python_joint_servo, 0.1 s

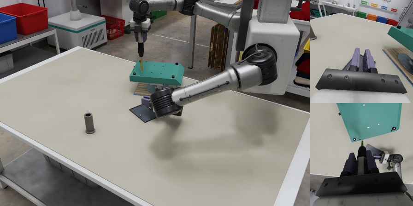R joints 100 29 -89 82 95 -102 -33, 592 -169 343, -1 -11 -99, -100 7 0, 28. L joints 72 20 -124 103 -32 -80 -57, 535 21 84, 95 -29 -6, -29 -96 0, 12. Torso joints 312. Base. Camera 228 1299 899, 17 -83 -53, -98 -19 -1
right.servo_j([1.752, 0.511, -1.562, 1.432, 1.657, -1.783, -0.582])
right.gripper.move(0.028)
left.servo_j([1.263, 0.346, -2.172, 1.801, -0.567, -1.401, -0.997])
left.gripper.move(0.012)
torso.move(0.312)
base.move(0.000, 0.000, 0.000)

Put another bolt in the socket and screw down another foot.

right.servo_j([1.754, 0.588, -1.574, 1.405, 1.629, -1.771, -0.804])
right.gripper.move(0.000)
left.servo_j([1.258, 0.344, -2.173, 1.792, -0.570, -1.399, -0.993])
torso.move(0.315)
